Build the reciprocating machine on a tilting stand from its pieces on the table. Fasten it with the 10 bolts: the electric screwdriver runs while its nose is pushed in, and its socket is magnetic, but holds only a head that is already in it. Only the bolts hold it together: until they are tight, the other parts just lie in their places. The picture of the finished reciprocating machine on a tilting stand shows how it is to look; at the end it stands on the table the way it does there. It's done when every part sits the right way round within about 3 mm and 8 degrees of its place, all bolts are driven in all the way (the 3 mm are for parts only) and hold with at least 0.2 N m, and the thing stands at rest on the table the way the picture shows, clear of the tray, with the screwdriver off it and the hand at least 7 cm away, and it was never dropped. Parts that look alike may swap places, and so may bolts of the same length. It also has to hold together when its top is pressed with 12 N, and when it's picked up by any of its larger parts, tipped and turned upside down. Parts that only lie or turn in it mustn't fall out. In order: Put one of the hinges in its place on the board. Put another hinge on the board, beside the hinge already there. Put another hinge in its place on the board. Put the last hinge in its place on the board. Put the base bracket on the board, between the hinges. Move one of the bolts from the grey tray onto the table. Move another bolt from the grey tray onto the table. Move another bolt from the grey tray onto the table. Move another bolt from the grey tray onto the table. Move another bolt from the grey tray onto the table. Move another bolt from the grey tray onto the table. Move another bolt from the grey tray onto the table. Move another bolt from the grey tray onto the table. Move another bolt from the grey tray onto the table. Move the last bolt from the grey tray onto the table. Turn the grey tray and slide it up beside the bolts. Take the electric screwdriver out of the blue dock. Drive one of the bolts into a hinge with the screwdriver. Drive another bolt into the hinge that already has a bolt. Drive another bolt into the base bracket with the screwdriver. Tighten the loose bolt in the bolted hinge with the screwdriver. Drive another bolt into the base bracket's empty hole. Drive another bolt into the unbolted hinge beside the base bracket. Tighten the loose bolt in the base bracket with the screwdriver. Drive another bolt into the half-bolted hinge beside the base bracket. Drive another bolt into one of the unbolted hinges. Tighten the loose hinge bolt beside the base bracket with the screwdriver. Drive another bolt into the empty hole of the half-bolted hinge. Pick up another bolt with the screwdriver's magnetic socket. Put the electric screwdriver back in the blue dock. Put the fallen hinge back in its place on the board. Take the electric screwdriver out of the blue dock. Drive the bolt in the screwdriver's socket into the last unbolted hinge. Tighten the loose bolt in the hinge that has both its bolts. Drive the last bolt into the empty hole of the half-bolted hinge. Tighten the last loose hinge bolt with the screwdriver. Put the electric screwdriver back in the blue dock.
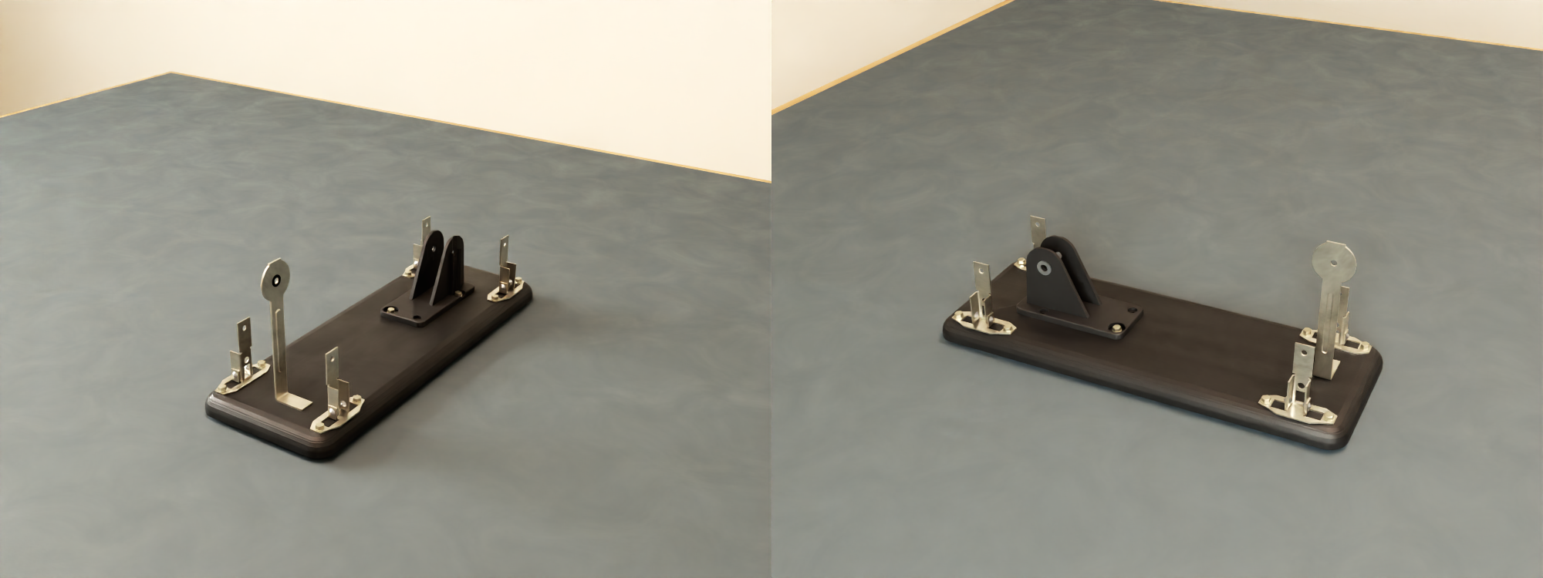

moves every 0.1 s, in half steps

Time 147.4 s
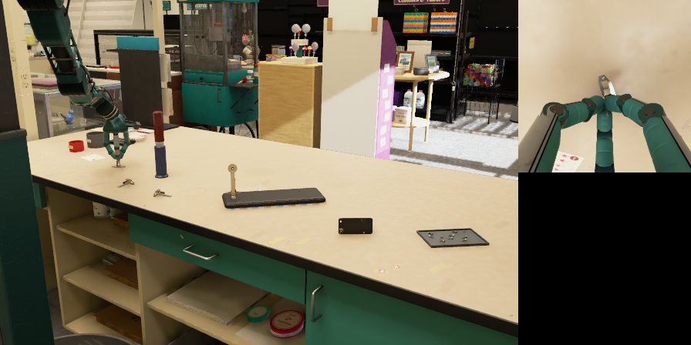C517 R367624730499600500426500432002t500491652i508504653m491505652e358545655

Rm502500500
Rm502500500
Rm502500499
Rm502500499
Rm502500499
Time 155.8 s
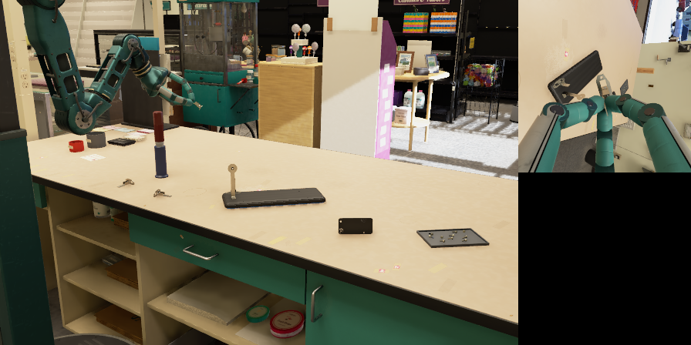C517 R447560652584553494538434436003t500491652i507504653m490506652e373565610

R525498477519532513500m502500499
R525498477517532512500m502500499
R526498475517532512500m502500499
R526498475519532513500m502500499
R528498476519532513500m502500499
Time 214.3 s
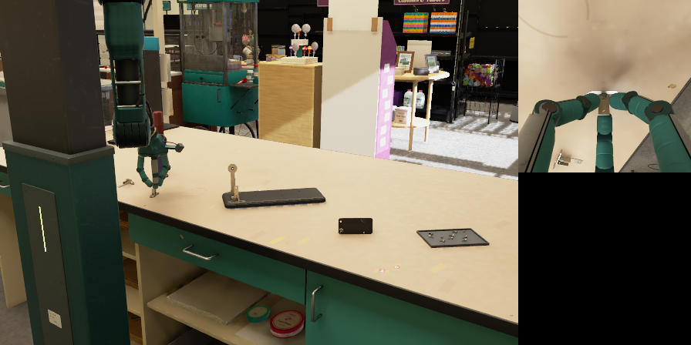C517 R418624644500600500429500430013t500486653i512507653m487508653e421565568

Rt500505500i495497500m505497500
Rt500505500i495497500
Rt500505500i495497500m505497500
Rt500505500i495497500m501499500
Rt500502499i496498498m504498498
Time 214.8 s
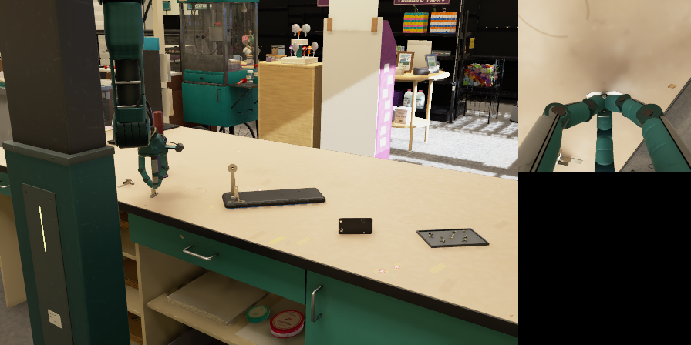C517 R418624644500600500429500430002t500491653i508504654m491505654e421565568

Rt500501498
Ri497498497
Rm503498498
hold
hold
hold
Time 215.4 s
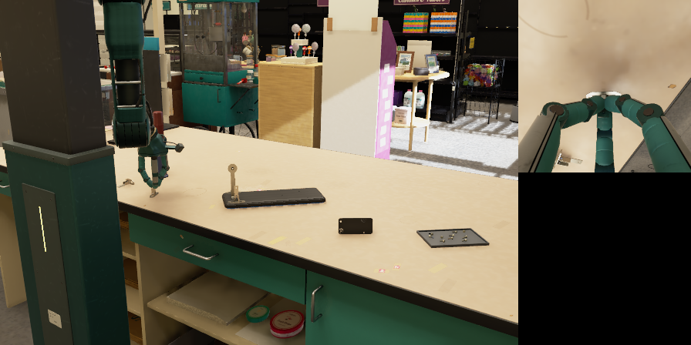C517 R418624644500600500429500430002t500491652i507504653m491505653e421565568

Ri498499498
hold
hold
R507488498500502500500
R515472499500504500500
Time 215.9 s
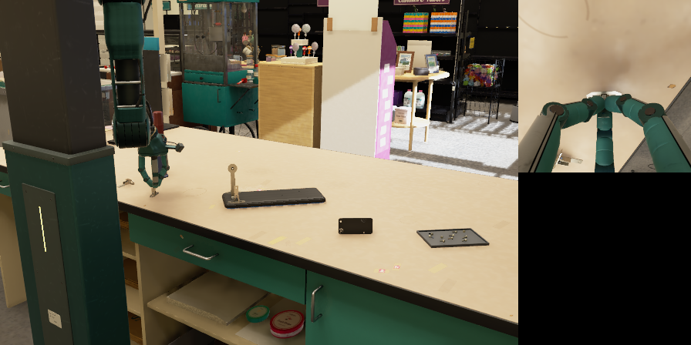C517 R418624644500600500428500430002t500491652i508504652m491505653e421565568

R540462499500510500500
R570462499500520500500
R590464498500526500500
R596464498500526500500
R597462501498526499500
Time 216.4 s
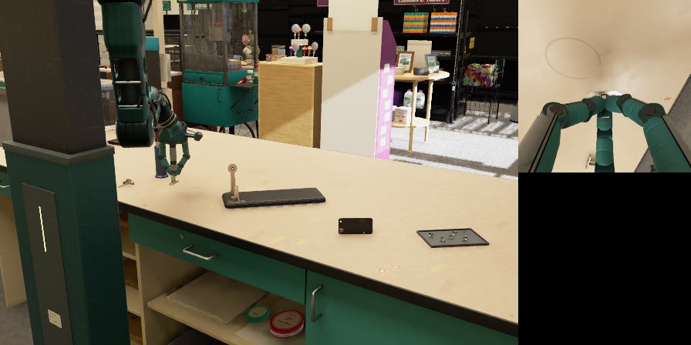C517 R436614644499600501417500444002t500491652i508504652m491505653e424565569

R597464501498526499500
R596464500501526498500
R596466498501526498500
R598464499499526497500
R598466499499526497500
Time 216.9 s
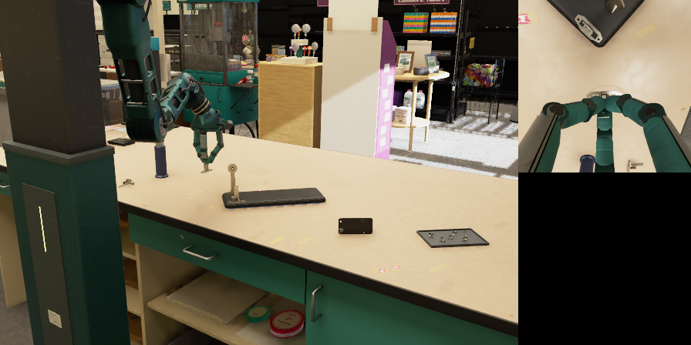C517 R462604644499600500406499465002t500491652i508504652m491505653e430563576

R598464499500526500500
R597464501500526500500
R598464499499528497500
R599464497499528497500
R598462499501526498500
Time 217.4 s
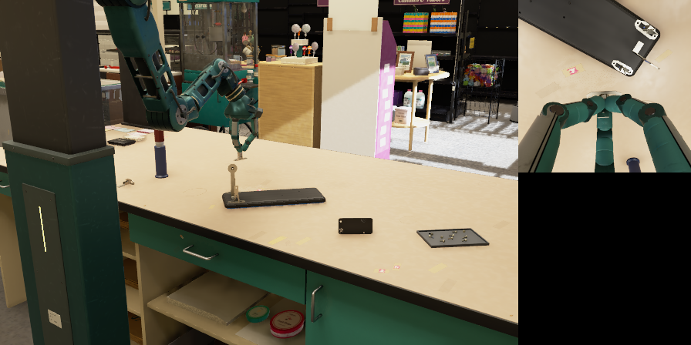C517 R489595644499600500401499490002t500491652i508504652m491505653e442558587

R597460501500526500500
R597462501500526500500
R598462499501526498500
R596464498499526497500
R596464500499526497500
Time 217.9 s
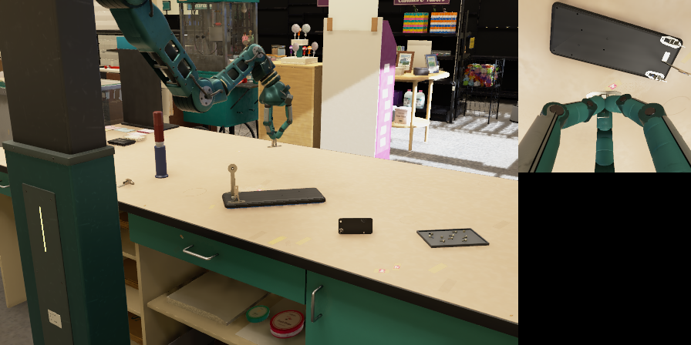C517 R513585644499600500401499512002t500491652i508504652m491505653e459546597

R596464500500526500500
R593466501500526500500
R581470499501522498500
R560476498501516498500
R537484498501510498500
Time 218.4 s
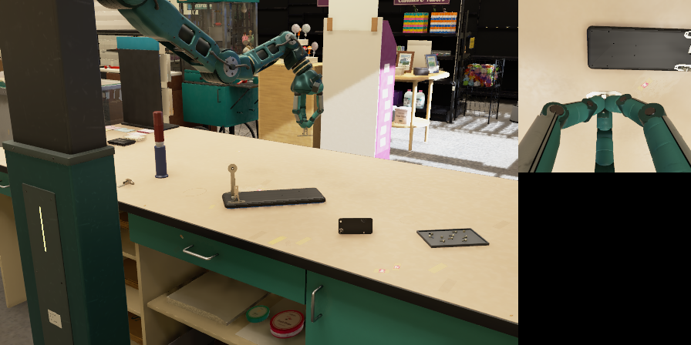C517 R538577644499600500406499535002t500491652i507504652m491505653e475529604

R515492499
hold
hold
hold
hold
hold
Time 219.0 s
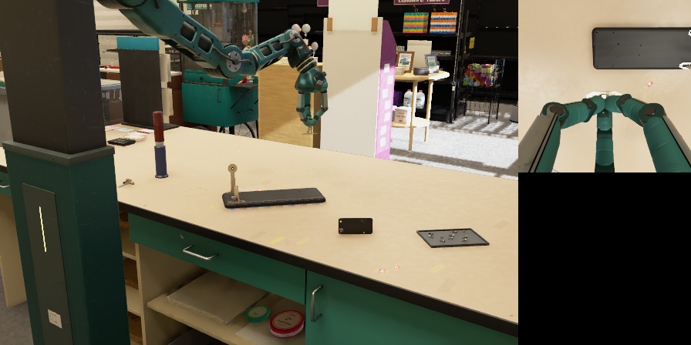C517 R539576644500600500407500536002t500491652i507504652m491505653e476527604

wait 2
R500502500
R500512500e500512500
R500526500e500526500
R500538500e500540500
R500546500e500548500
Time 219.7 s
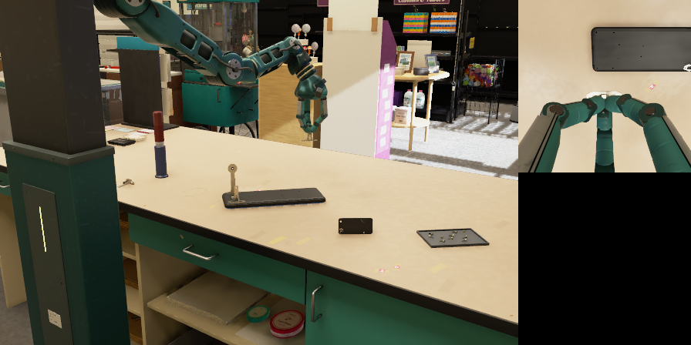C517 R539581644500600500407500536002t500491652i507504652m491505653e476532604

R500556500e500558500
R500562500e500566500
R500568500e501574503
R500570500e503580503
R500568500e505586504
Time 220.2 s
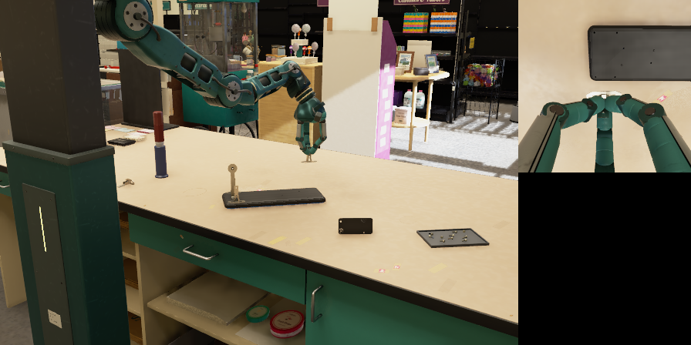C517 R539600643501600501407500536002t500491652i507504652m491505653e475546604

R502564501e506588506
R501556503e507588509
R501548503e509584510
R501536503e511576510
R503524503e511562510
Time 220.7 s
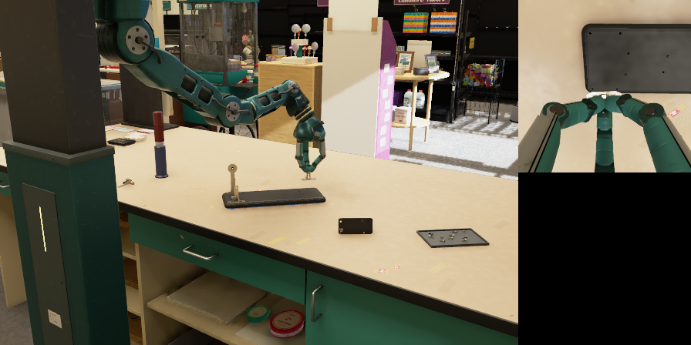C517 R539613643501600501407500536002t500491652i507504652m491505653e475559603

R503510503e511544510
Re508528507
hold
hold
hold
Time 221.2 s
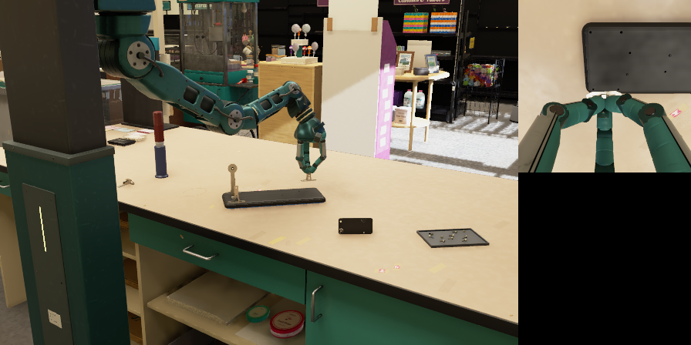C517 R540613644500600500407500536002t500491652i507504652m491505653e476565604

hold
hold
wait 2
R500502500
R498516499
R498528499
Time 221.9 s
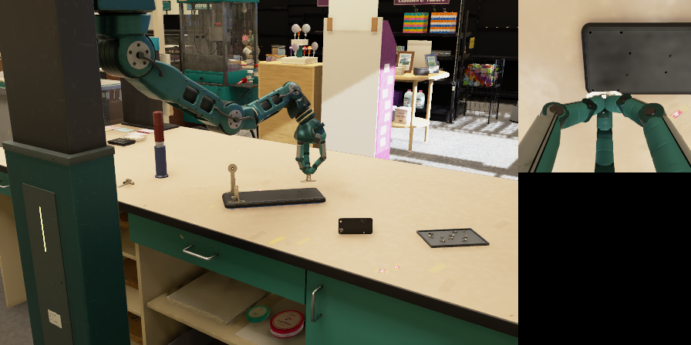C517 R539615644500600500407500536002t500491652i507504652m491505653e476565604

R498524499
hold
hold
hold
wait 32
R498504499500504500500
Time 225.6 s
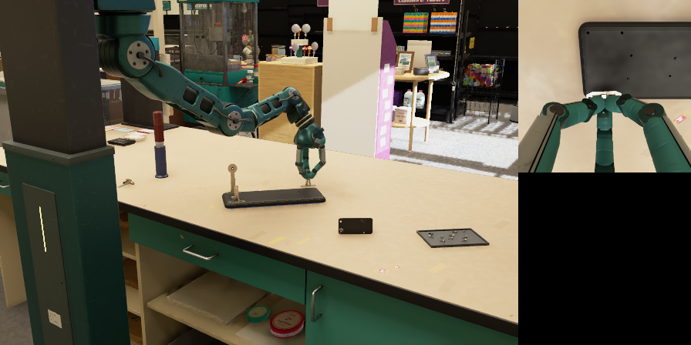C517 R539618643500600500407500536002t500491652i507504652m491505653e476566604

R498506499500508500500
R498508499500508500500
R498510499500506500500
R498508499500504500500
hold
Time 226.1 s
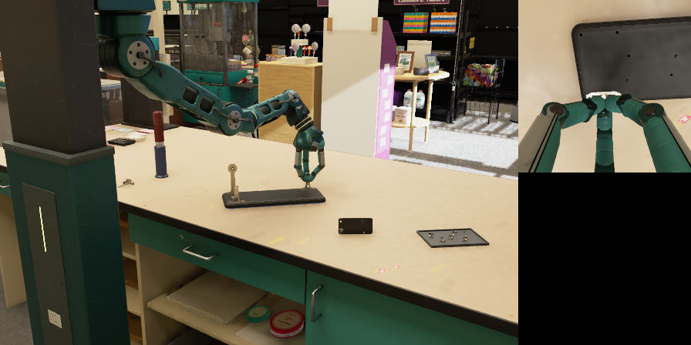C517 R539620643500600500409500542002t500492652i507504652m491505653e476565604

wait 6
Ri499499500m502499499
Rt500501500i499500500m501500500
Rt500499500i501500500m499500500
Rt500498500i501501500m498501500
Rt500497500i502501500m498501500
Rt500497500i503502500m497501500
